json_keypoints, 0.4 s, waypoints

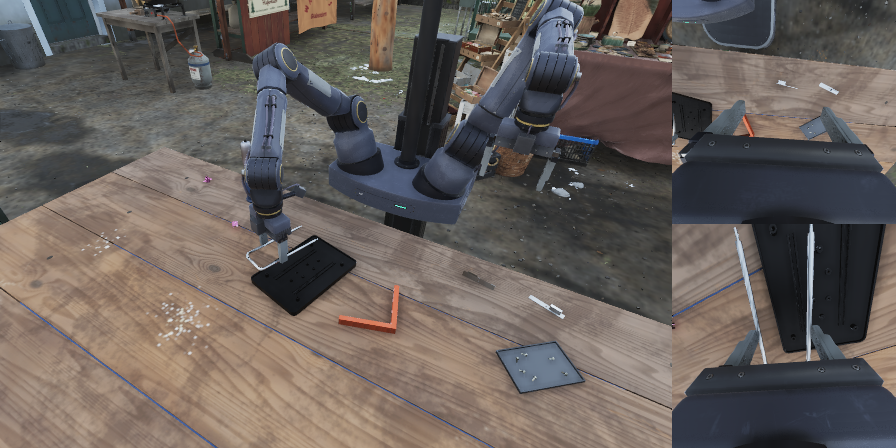R 569 -144 835, -1 0 -100, 34 94 0, 77. L 297 332 1056, 0 0 -100, 0 100 0, 110. Base. Camera 1104 316 1474, -69 -36 -63, -48 88 2
{"right": {"points": [569.5, -143.9, 955.2, 552.3, -190.1, 835.4, 585.0, -98.2, 834.9]}, "left": {"points": [296.7, 332.4, 1176.5, 296.5, 397.0, 1056.3, 296.8, 267.0, 1056.6]}, "base": [0.0, 0.0, 0.000]}

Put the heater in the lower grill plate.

{"right": {"points": [568.8, -79.9, 935.1, 557.7, -122.3, 815.1, 579.0, -37.1, 815.2]}, "left": {"points": [296.7, 332.9, 1176.3, 296.5, 397.5, 1056.1, 296.9, 267.5, 1056.5]}, "base": [0.0, 0.2, 0.000]}
